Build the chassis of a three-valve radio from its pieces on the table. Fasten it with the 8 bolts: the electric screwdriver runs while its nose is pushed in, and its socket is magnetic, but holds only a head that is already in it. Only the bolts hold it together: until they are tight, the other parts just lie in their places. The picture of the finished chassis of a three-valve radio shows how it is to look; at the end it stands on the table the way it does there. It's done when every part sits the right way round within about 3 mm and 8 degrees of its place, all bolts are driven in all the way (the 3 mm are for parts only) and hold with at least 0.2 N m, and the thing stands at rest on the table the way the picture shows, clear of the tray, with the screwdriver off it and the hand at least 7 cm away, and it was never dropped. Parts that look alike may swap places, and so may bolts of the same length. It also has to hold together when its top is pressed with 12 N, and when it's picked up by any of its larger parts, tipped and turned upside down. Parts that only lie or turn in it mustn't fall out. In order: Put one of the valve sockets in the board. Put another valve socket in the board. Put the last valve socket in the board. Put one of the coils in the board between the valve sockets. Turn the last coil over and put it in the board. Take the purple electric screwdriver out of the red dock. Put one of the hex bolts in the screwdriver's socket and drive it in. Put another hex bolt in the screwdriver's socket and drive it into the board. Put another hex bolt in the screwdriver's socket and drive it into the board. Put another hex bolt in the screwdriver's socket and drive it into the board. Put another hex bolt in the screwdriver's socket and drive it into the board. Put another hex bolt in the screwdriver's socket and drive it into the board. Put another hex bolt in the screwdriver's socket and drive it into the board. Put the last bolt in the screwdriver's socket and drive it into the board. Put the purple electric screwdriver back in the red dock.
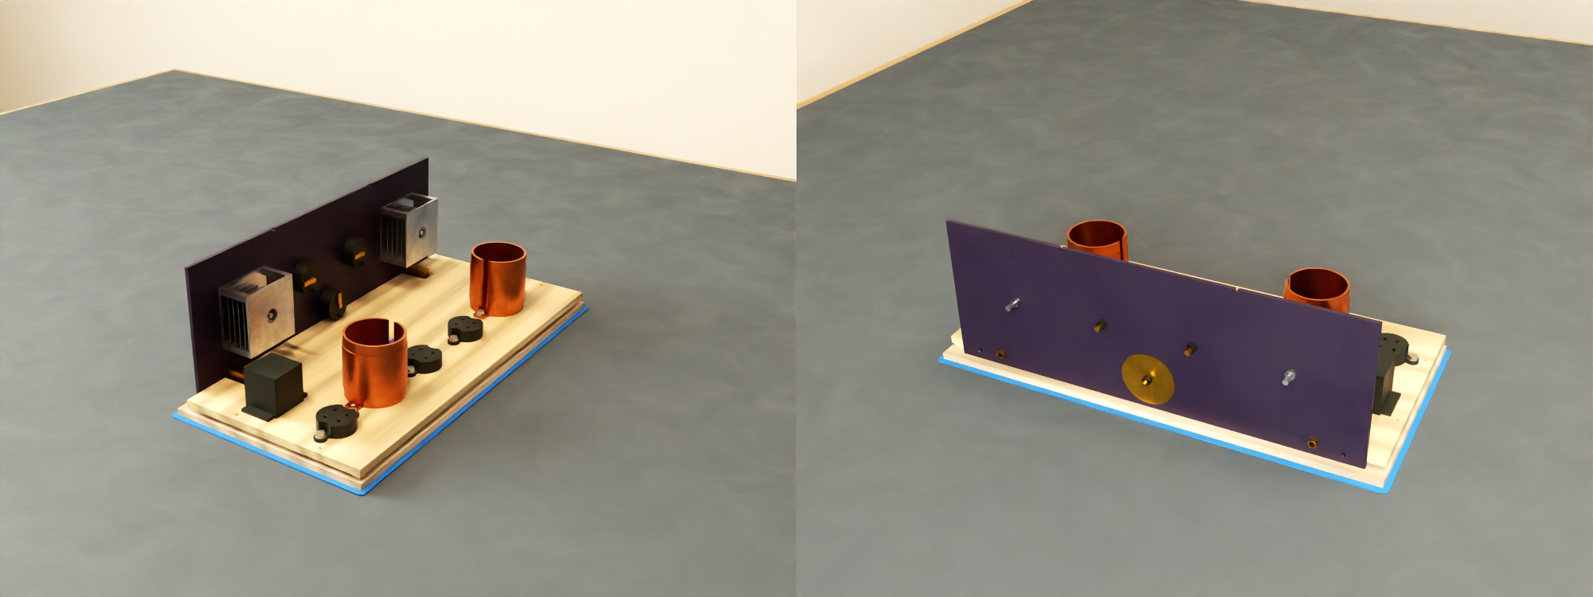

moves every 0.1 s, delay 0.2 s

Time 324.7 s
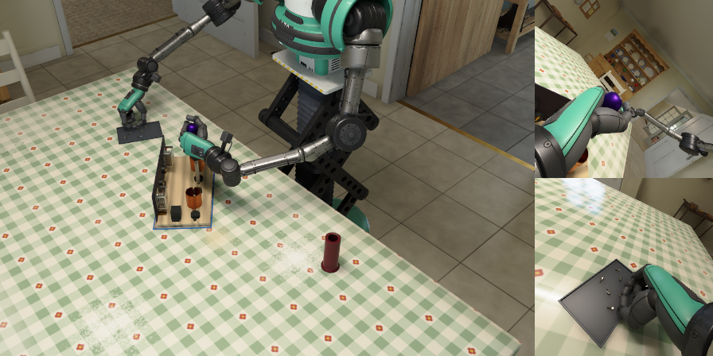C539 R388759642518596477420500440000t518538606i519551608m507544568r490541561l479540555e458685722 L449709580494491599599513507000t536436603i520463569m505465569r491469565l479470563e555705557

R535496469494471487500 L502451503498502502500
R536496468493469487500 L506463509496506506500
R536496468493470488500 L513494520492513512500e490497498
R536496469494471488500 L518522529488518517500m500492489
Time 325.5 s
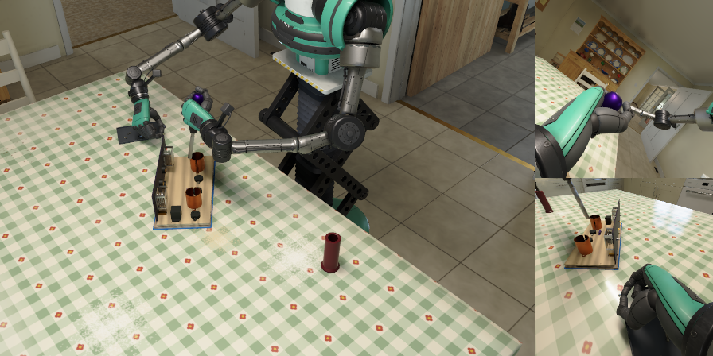C539 R417754620559580494485504401000t518538606i519551608m507544568r490541561l479540555e451692696 L458700593520511597590536477000t536436603i520463569m506465569r491469565l479470563e550704556

R514501489498489495500 L521536533486521520500
R509503493499493498500 L521535533486520519500
R504502497500497499500 L522534533486520519500l500491484
L522532533487519519500e490499506
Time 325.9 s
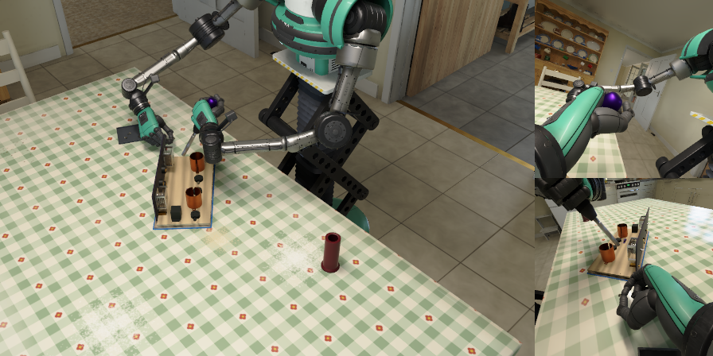C539 R425754614566575503505500400000t518538606i519551608m507544568r490541561l479540555e449692686 L467716607540536584566552446000t536436603i520463569m505465569r491469565l479470563e543704560

L519529530488518518500
L516527526490515516500
L511524522491512513500
L505520516493509509500
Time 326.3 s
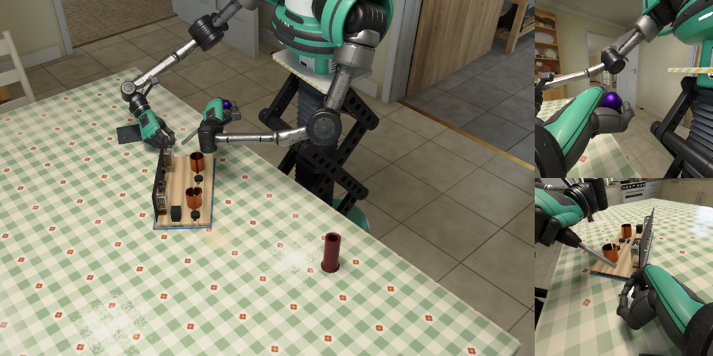C539 R425755614567575504507500400000t518538606i519551608m507544568r490541561l479540555e449692685 L476731620548561563535553423000t536436603i520463569m505465569r491469565l479470563e539704563

L496514508496505505500
L491508502498502503500
Rt500502499 L493503500m500492489
Lr498491487l499491484
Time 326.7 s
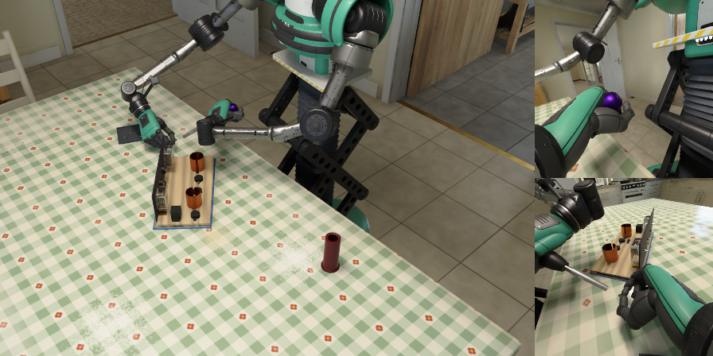C539 R425755614566575504507500400000t518538606i519551608m507544568r490541561l479540555e449692685 L476739625548570553520550416000t536436603i520463569m505465569r491469565l479470563e535703566

hold
L500499499500500501500
hold
hold
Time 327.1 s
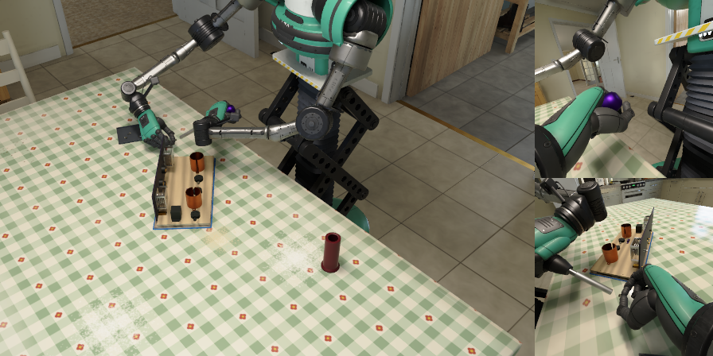C539 R425755614566575504507500400000t518538606i519551608m507544568r490541561l479540555e449692685 L475740625547570553520550416000t536436603i520463569m505465569r491469565l478471563e534703566

Ll500490484
Lr499490487
hold
hold
hold
hold
hold
Ll500490485
Lr499491487
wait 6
Rt500504498i501496498m500500499r499500498l500500499 L498501500m501492489r500490487
Rm500500497r499500497l500501498 L494504500
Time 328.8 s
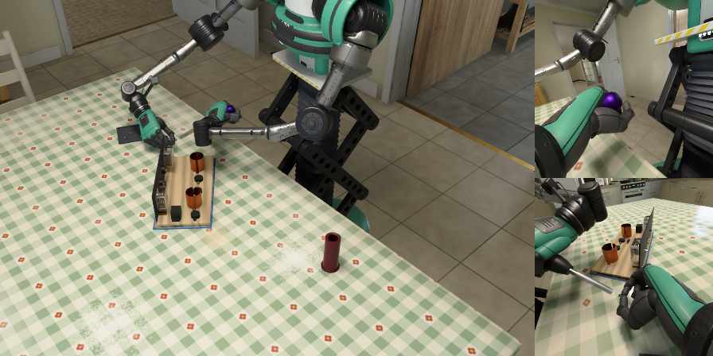C539 R425755614566575504507500400000t518538606i519551608m507544568r490541561l479540555e449692685 L475740625547570553520550416000t536436603i520463569m505465569r491469565l479471563e534703566

L493504500
R500499500m500500497r500501497l500501498
Rm500501497l500501498 Lm500492489
Lr499491487
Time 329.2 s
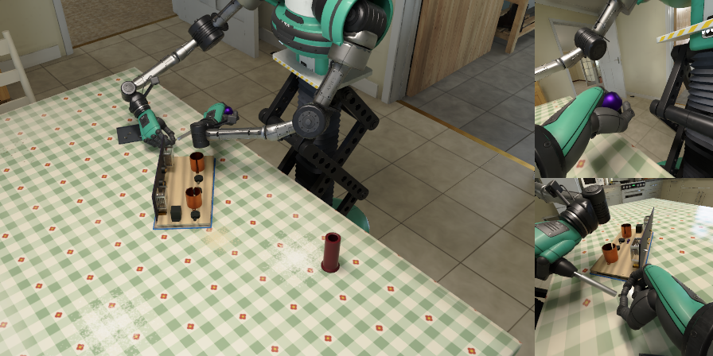C539 R425755614567575504507500400000t518538606i520551608m507544565r490542558l478541553e449692685 L473741625548570553520550416000t536436603i520463569m506465569r491469565l479471563e532702568

Rr500501499
Rt500505498r500501499
Li502491487m499492489r499491487l500490486
hold
hold
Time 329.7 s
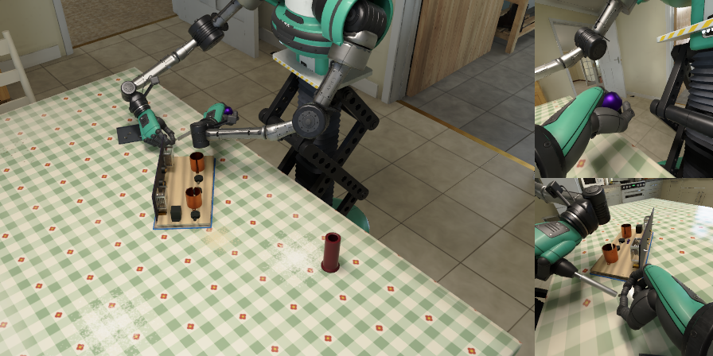C539 R425755614566575504507500400000t517539606i520551608m507545563r490543556l478542551e449692685 L473741625547570553520550416000t536436603i520463569m506465569r491469565l479471563e532703567

hold
Lr498491487
L499499500
L498499499i501491487
L497500499
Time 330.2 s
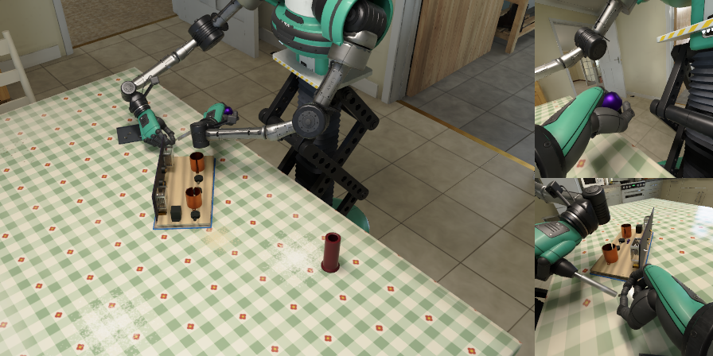C539 R425755614566575504507500400000t517539606i520551608m507545563r490543556l478542551e449692685 L473741625547570553520550416000t536436603i520463569m505465569r491469565l479470564e532702568

L497500499
L497500500
Rt501504497 L497500501
Lr499491487
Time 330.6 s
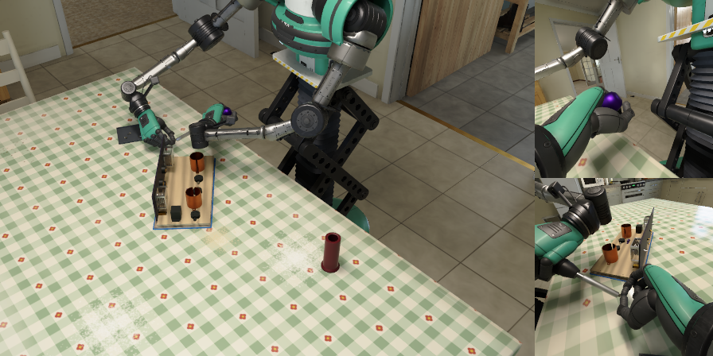C539 R425755614566575504507500400000t517539606i520551608m507545563r490543556l478542551e449692685 L472742624548570553520550416000t536436603i520463569m505465569r491469565l479470564e530702568

Lm500492489l499491485
L499499499500500500500
hold
hold
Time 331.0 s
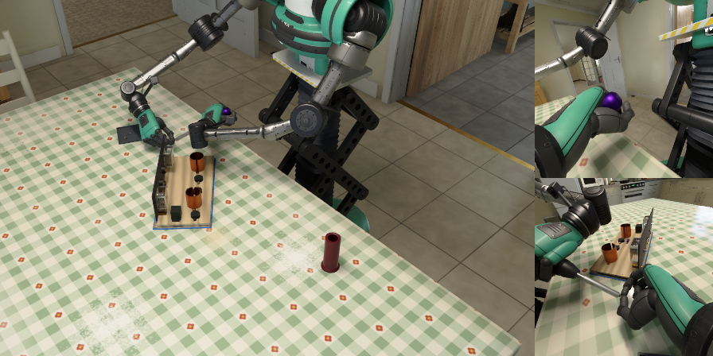C539 R425755614566575504506500400000t517538606i520551608m507545563r490543556l478542551e449692685 L472742625547571553520550416000t536436603i520463569m505465569r491469565l479470564e530702568

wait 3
Rt502505498
Lr499490487
Rt502507496i501494496m500500501 Ll500491484
Rt502512493i502489493r500500501l501499501
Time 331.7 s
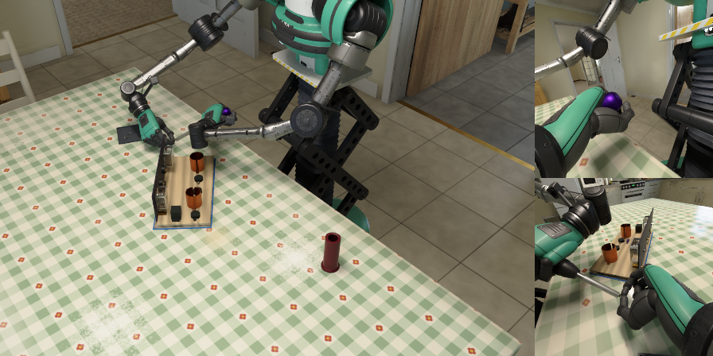C539 R425755614566575504506500400000t517539606i520551608m507545563r490543556l478542551e449692685 L472742625547571553520550416000t536436603i520463569m505465569r491469565l478470563e530702568

Rt502515491i502487491l501500500 L499500500
Rm500500499r499500500 L498501500
Rr500500499 L497501500
L497501500
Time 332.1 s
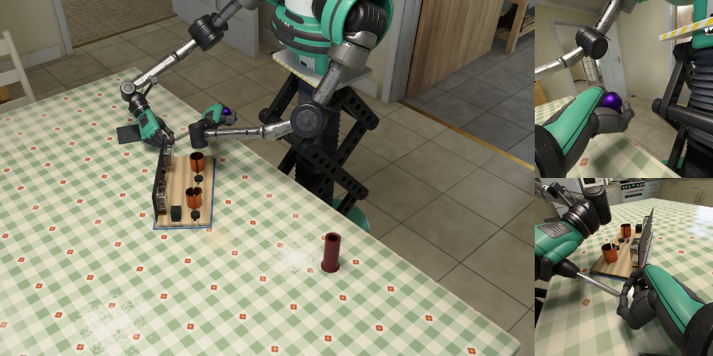C539 R425755614566575504507500400000t517539606i519551608m507545564r490543557l478542552e449692685 L472742625547571553520550416000t536436603i520463569m505465569r491469565l479470563e530702568

L496501500
L496501500
L497501500
hold
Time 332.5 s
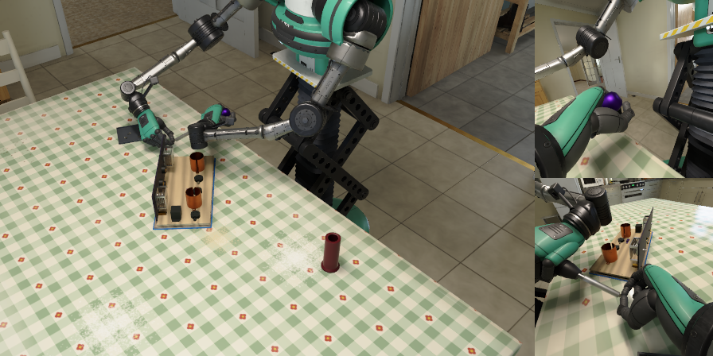C539 R425755614566575504506500400000t517539606i519551608m507545563r490543556l478542551e449692685 L471743625546571553520550416000t536436603i520463569m505465569r491469565l479470563e529702569

Ri503486490
R503500500 L498500499
R503499499 L499499499
L501498499i501491488
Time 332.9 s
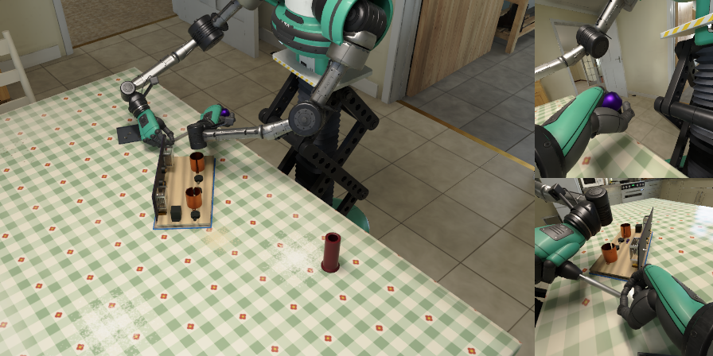C539 R425755614566575504506500400000t517539606i519551608m507545563r490543556l478542551e449692685 L470743625546571553520550416000t536436603i520463569m505465569r491469565l479470563e529702569

L502497499
L503496499
R502500500 Ll500490485
L501498500
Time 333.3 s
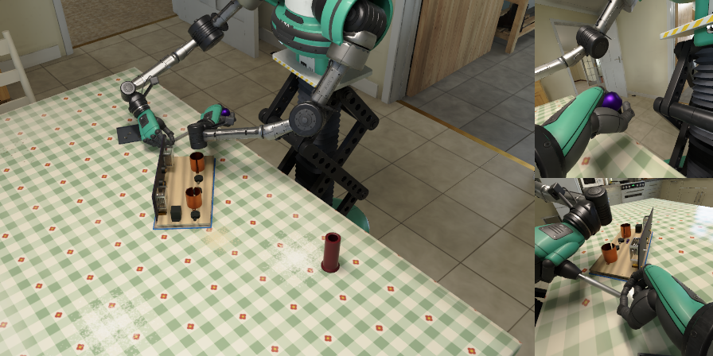C539 R425755613566575504506500400000t517539606i519551608m507545563r490543556l478542551e449692685 L471742625546571553520550416000t536436603i520463569m505464569r491469565l479471563e530702568

Li501491487
Lr499491487
hold
R500499500 Lm500493488
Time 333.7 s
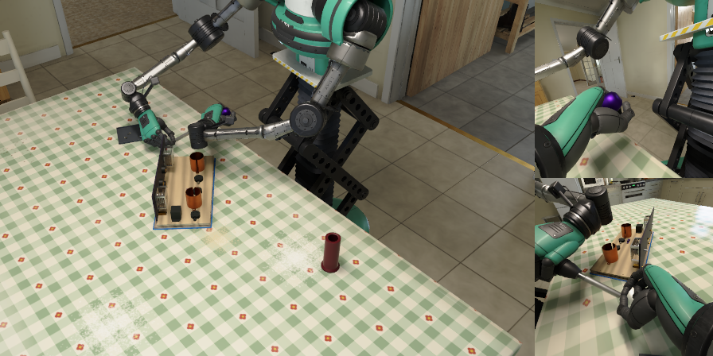C539 R425755614567575504507500400000t518539606i519551608m507545563r490543556l478542551e449692685 L471742625547570553520550416000t535436603i520463569m505465569r491469565l479471563e530702568

hold
hold
L500499500
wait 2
Rt501508495i501493495 L501498500
Rt499500500i500499500 L501497500
Rt500499500i500501500 L502497499
Rt500498500i500502500 L503497500
Rt500497500i500503500 L504496500
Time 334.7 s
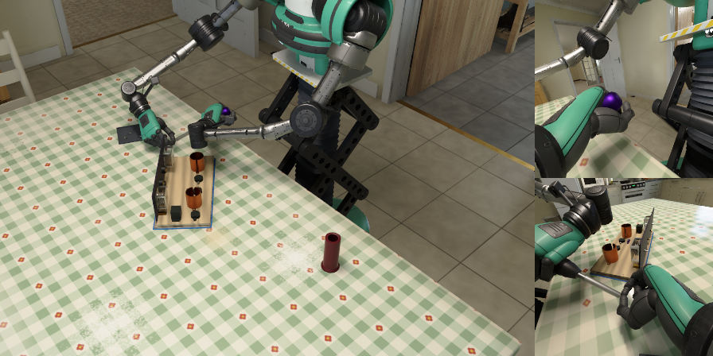C539 R425755614566575504507500400000t517539607i519551609m507545563r490543556l478542551e449692685 L472741625548570553520550416000t535436603i520463569m505465569r491469565l479471563e530702568

Rt500496500i499506500m500499502r500499501l500499501 L505496500
Rt500494500i499508500m500499505r500498504l500500503 L506496500
Rt500497500m500498507l500498505 L507495500m500492489
Rm500499507r500499507l500499503 L505495500
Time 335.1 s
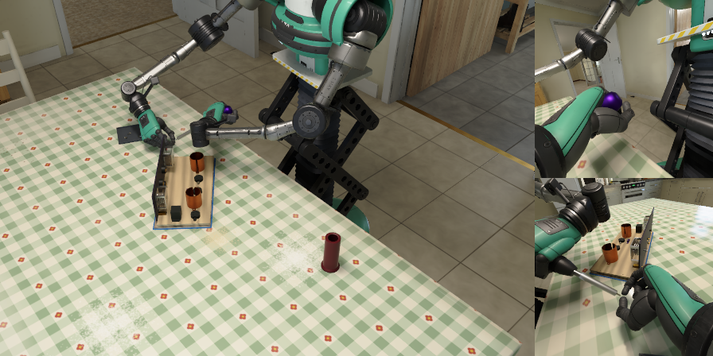C539 R425755614566575504507500400001t517534606i518557608m507544565r490542558l478541552e449692685 L474740625547570553520550416000t535436603i520463569m505465569r491469565l479471563e533703567

Rm500500506l501498504 L503497500
Ri500500499r500500504
Rm499500503r500500502l501499503
Rl500500502
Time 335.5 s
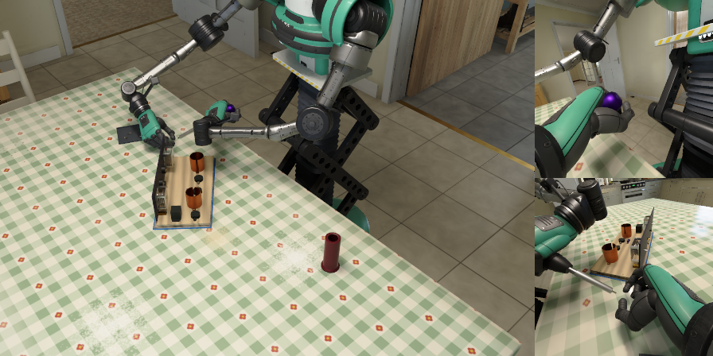C539 R425755614566575504507500400004t517533606i518561608m507543573r490540565l479539558e449692685 L475739625547570553520550416000t535436603i520463569m505465569r491469565l479471563e534703566

Rm500500501r500500501
Ll499490486
hold
hold
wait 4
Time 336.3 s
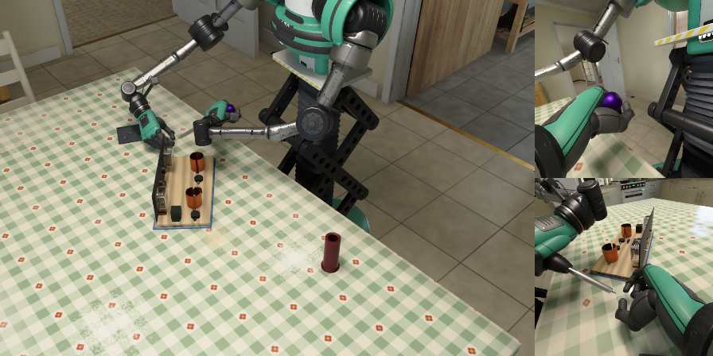C539 R425755614566575504507500400004t517533606i518561608m507543574r490540566l479539559e449692685 L475739625548570553520550416000t535436603i520463569m505464569r491469565l478470563e534703566

Li502491487
Lr499491486l500490485
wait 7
Li501491486
hold
hold
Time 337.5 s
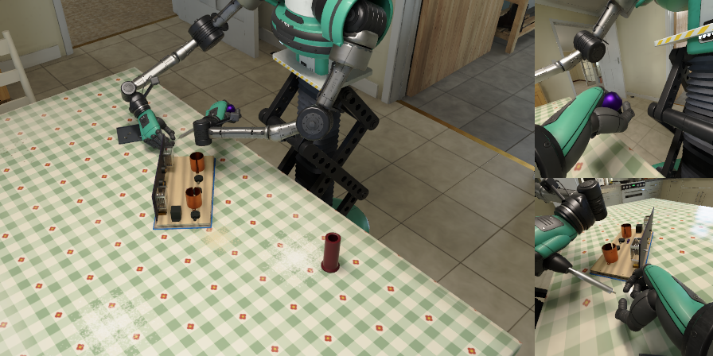C539 R425755614566575504507500400004t517533606i518561608m507543574r490540566l479539559e449692685 L475739625548570553520550416000t536436603i520463569m506465569r491469565l479470563e534703566

hold
hold
Li501491487
hold
hold
hold
hold
hold
Lr499491487
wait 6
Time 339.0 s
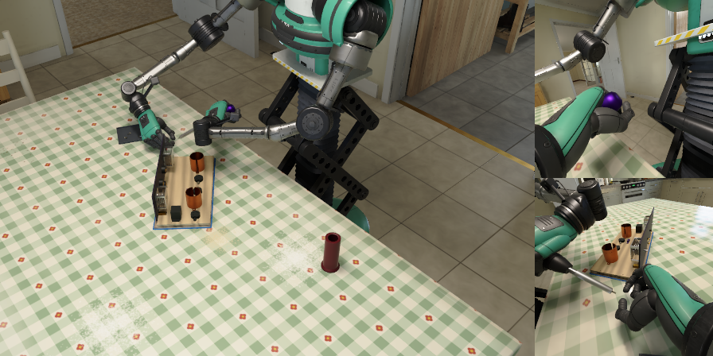C539 R425755614566575504507500400004t517533606i518561608m507543574r490540566l479539559e449692685 L475739625548570553520550416000t536436603i520463569m506465569r491469565l479470563e534703566

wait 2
L500498500
L504491499500500500500
L507481498501499499500e511501489
L503467495502496497500
R501499500 L496456491504493494500
R501492500501502501500 L491449488505491493500
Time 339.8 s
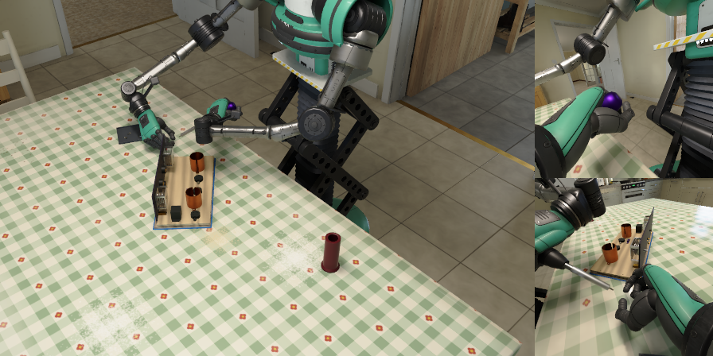C539 R425755614567575504507500400004t517533606i518561608m507543574r490540566l479539559e449693685 L477734624548569554522551417000t536436603i520463569m506465569r491469565l479470563e537704563

R503487499502505503500 L490448487506491492500
R507487497504512507500 L490447487506491492500
R513491495507520510500 L490449486506491491500
R516494494509524512500 L487461482508487488500l499491485
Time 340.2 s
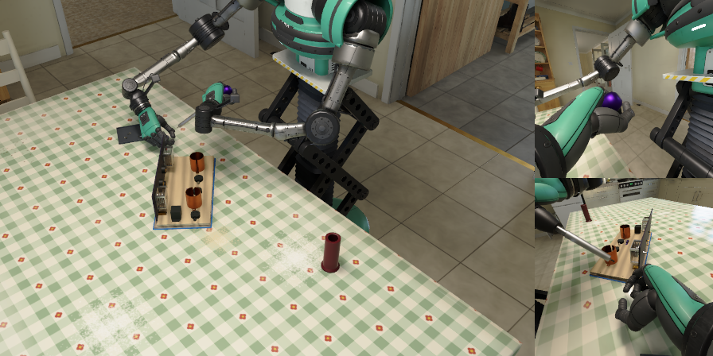C539 R427751613563578502498504400004t517533606i518561608m507543574r490540566l479539559e451693693 L473710619547558567540554426000t536436603i520463569m506465569r491469565l479470563e539703559

R518494492509526513500 L483475477511483484500e511500493
R519494490509526514500 L480490472512481481500
R519493490508526514500 L479498472513480481500r499490487
R518494490508526513500 L480502472513480481500
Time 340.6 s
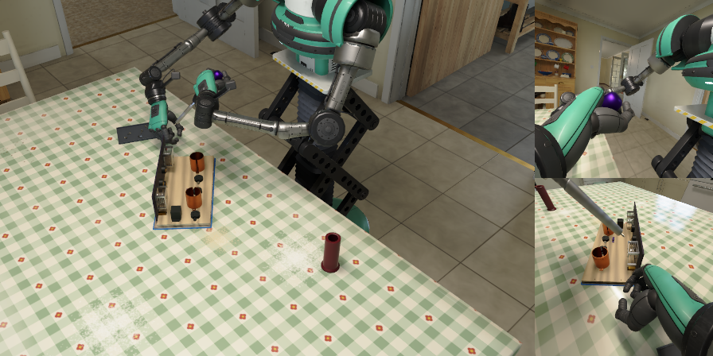C539 R432750610548588493466512407004t517533606i518561608m507543574r490540566l479539559e456692710 L467698612542540581562552442000t536436603i520463569m506465569r491469565l478471563e543702556

R518494490509526513500 L481503473512480481500
R517494489509527514500 L481505474512480481500
R516494490510527514500 L482508475512481482500l500490485
R516495490510526514500 L484510478510482484500
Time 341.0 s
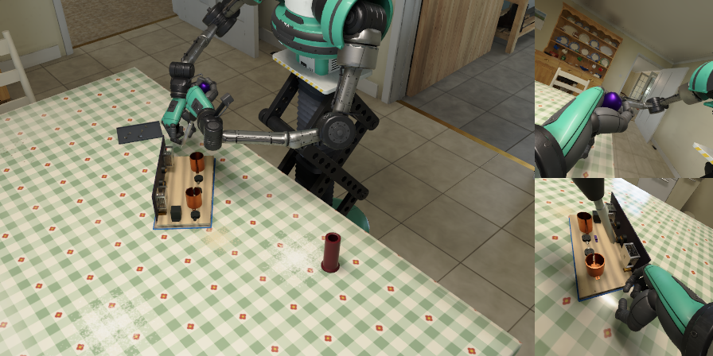C539 R439747605524597491428511431004t517533606i518561608m507543574r490540566l479539559e461696711 L457698599521510597590536477000t535436603i520463569m506465569r491469565l478471563e550705557

R515496490510525513500 L486511481509484485500
R513497492508521511500 L489513485507487488500
R509498494506515508500 L492516489505491492500
R505499497504508505500 L495516495502495496500
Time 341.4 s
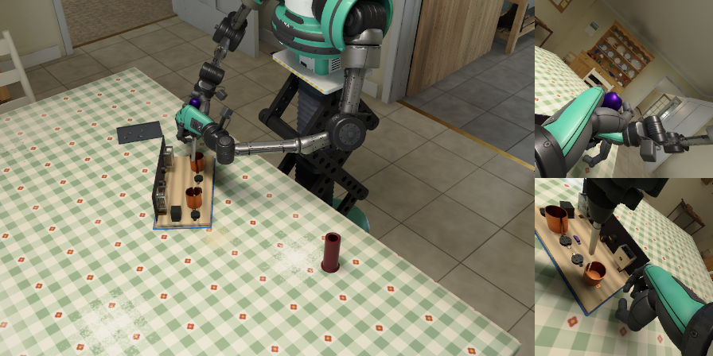C539 R444745602506600496409503458004t517533606i518561608m507543574r490540566l479539559e469705699 L451701591501495600598519500000t535436603i520463569m506465569r491469565l479471563e556707559

L498514499
L500508501
hold
Ll500490485
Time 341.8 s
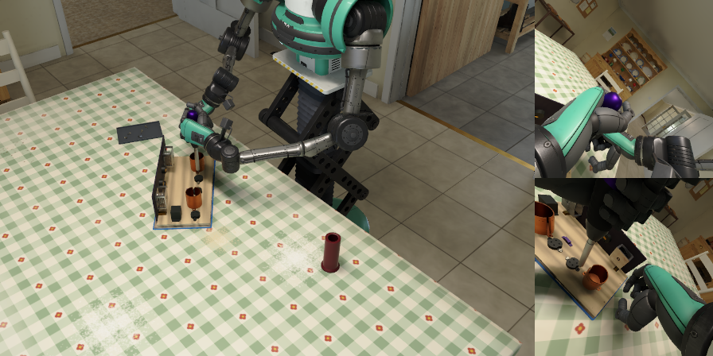C539 R446745601499600500405499467004t517533606i518561608m507543574r490540566l479539559e471707695 L449707589494491599599513507000t535436603i520463569m506465569r491469565l479471563e556708561

L500499500499500499500m499493488
Le501498496
hold
hold
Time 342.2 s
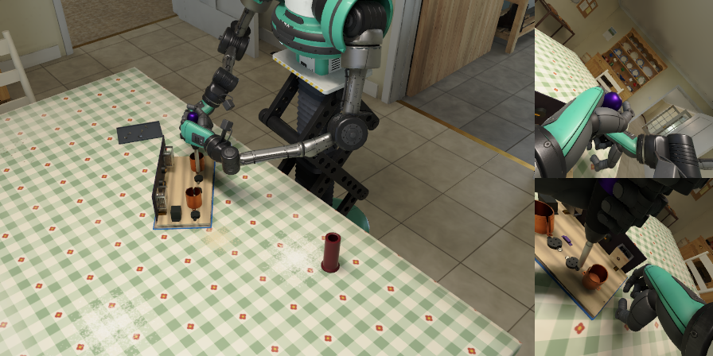C539 R446745601499600500406499467004t517533606i518561608m507543574r490540566l479539559e471707695 L449708589494491599599513507000t535436603i520463569m505465569r491469565l479471563e556707561

hold
Li502491488m500492489
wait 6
Li501491487
Lm500492489
Lr499490488
hold
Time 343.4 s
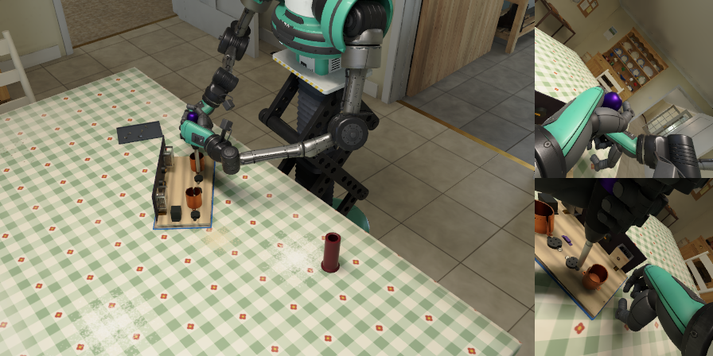C539 R446745601499600500406499467004t517533606i518561608m507543574r490540566l479539559e471707695 L449708589494491599599513507000t536436603i520463569m505465569r491469565l479470563e556707561

Ll500490486
hold
Lr499491487
hold
hold
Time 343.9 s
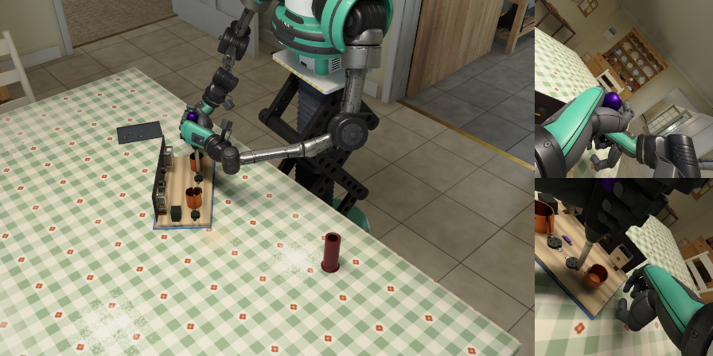C539 R446745601499600500406499467004t517533606i518561608m507543574r490540566l479539559e471707695 L449708589494491599599513507000t535436603i520463569m505465569r491469565l479470563e556707561

hold
L500501500
L500503500
L500503500
L500502500
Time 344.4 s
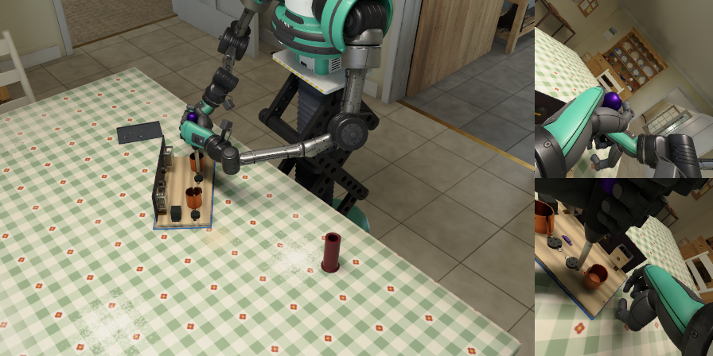C539 R446745601499600500406499467004t517533606i518561608m507543574r490540566l479539559e471707695 L449708589494491599599513507000t535436603i520463569m505465569r491469565l479470563e556707561

L500502500
L500502500
L500502500
hold
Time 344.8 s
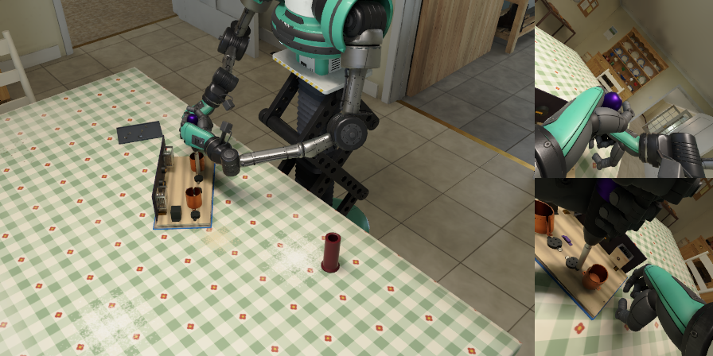C539 R446745601499600500406499467004t517533606i518561608m507543574r490540566l479539559e471707695 L448710589494491599599513507000t535436603i520463569m505465569r491469565l479470563e556708561

L501503500
L500499500
hold
hold
hold
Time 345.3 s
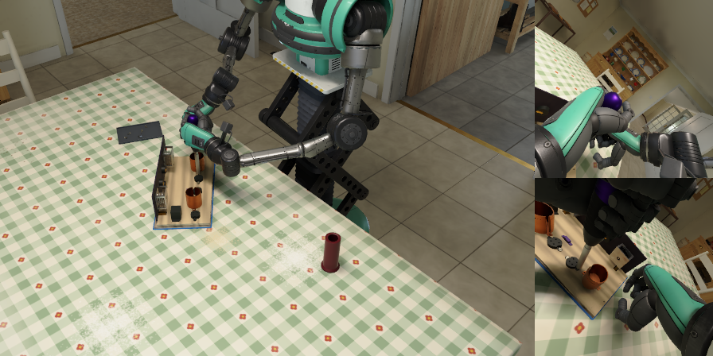C539 R446745601499600500406499467004t517533606i518561608m507543574r490540566l479539559e471707695 L448710589494492599599513507000t535436603i520463569m505465569r491469565l479470563e556708561

Lr499491486l499490486
Lm501492489
hold
hold
Lm500492489
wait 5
L501500500
Lm499492489
L501501499
L501501499
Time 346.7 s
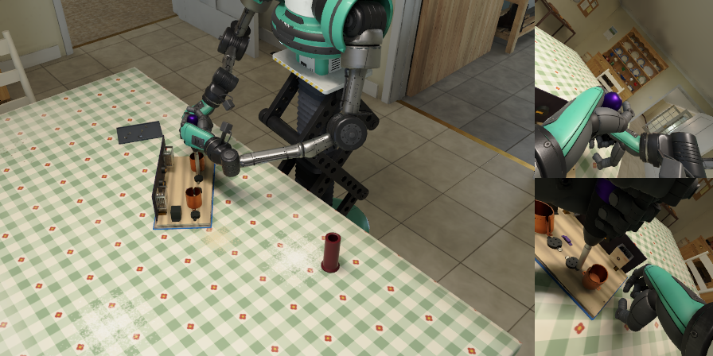C539 R446745601499600500406499467004t517533606i518561608m507543574r490540566l479539559e471707695 L449710589494491599599513507000t536436603i520463569m506465569r491469565l478470563e556708561

L502501499l500490485
Li501491487
hold
L501501500
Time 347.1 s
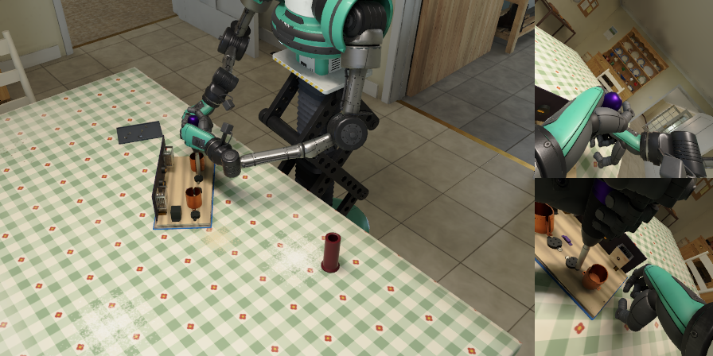C539 R446745601499600500406499467004t517533606i518561608m507543574r490540566l479539559e471707695 L449710589494491599599513507000t535436603i520463569m505465569r491469565l479470563e556708561

Lm500492489
hold
hold
hold
